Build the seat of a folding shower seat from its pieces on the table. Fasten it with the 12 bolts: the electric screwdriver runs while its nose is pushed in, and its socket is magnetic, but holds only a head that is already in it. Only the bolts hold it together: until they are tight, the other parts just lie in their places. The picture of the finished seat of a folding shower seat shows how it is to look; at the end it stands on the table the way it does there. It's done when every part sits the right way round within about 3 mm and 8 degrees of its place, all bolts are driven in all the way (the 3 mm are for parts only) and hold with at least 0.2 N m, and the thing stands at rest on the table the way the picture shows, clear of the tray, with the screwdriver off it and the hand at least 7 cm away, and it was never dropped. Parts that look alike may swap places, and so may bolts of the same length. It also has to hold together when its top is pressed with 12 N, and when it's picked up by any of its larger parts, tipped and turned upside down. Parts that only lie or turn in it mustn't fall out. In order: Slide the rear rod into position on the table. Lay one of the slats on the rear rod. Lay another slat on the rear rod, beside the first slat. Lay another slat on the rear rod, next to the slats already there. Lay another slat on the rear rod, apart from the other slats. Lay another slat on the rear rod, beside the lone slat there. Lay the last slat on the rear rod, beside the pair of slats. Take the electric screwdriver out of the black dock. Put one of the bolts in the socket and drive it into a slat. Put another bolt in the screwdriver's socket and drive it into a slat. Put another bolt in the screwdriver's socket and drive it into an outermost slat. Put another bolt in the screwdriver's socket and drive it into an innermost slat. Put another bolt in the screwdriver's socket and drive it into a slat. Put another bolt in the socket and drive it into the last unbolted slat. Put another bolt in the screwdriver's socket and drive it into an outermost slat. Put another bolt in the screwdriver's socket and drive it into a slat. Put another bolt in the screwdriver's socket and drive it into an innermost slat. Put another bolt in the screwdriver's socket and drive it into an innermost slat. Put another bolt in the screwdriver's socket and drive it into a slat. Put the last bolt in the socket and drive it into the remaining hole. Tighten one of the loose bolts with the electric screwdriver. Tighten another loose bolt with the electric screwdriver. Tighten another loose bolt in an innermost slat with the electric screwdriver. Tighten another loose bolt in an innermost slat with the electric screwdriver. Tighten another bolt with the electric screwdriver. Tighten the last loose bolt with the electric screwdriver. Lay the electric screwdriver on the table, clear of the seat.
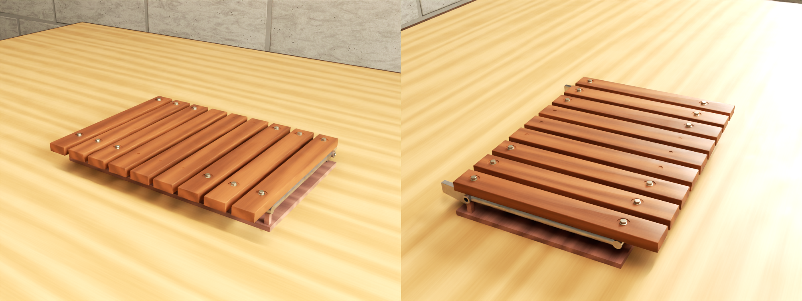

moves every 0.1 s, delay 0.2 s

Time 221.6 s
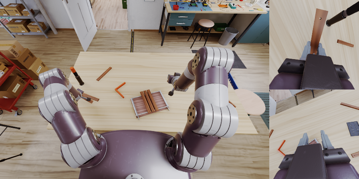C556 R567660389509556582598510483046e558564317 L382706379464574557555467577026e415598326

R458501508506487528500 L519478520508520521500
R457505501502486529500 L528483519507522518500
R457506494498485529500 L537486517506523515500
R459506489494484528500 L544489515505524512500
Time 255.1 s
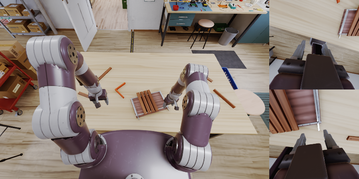C556 R574718352499600500598501519059e568595331 L446670335500600499600500509060e448549307

R546497492500534499500
R546498491499534499495
R547498492500534499500
R548497492500533499497
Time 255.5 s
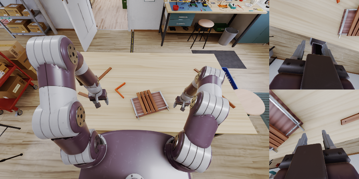C556 R594718349499600500594501467049e582595326 L446670335500600499600500509060e448549307

R548497492500533499500 L499500499
R549496493500533499500
R549496492500533500500
R549496492500532500500
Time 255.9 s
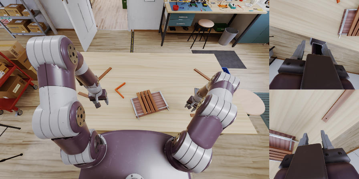C556 R613717346499600500571501429046e591597321 L446671335500600499600500509060e448549307

R548497492500531499500
R545498493499529499500
R541502494500525499500
R532510494500519499500
